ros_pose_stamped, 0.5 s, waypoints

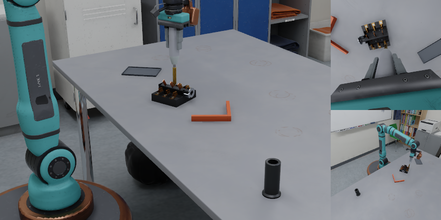R 524 -233 187, -2 1 -100, 15 99 0, 37. Base. Camera -1161 -1178 764, 79 47 -40, 49 -87 -3
pose: {position: {x: 0.5240, y: -0.2331, z: 0.1867}, orientation: {x: -0.075, y: -0.997, z: -0.002, w: 0.009}}
gripper: {position: 0.0375}
base: {forward: 0.0000, left: 0.0000, turn_left: 0.000}

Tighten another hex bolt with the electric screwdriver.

pose: {position: {x: 0.5256, y: -0.2333, z: 0.1899}, orientation: {x: -0.075, y: -0.997, z: -0.002, w: 0.003}}
gripper: {position: 0.0000}
